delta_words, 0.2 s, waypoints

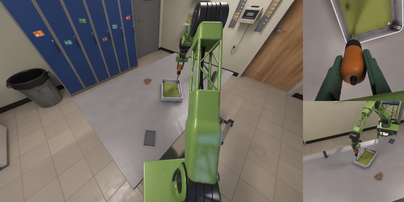R 289 540 978, 0 100 0, -99 -1 11, 36. Base. Head -4 46. Camera 745, 0 72 70, 100 0 0

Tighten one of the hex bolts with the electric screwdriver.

R down 3 tipaway 0 close 36 B500500500
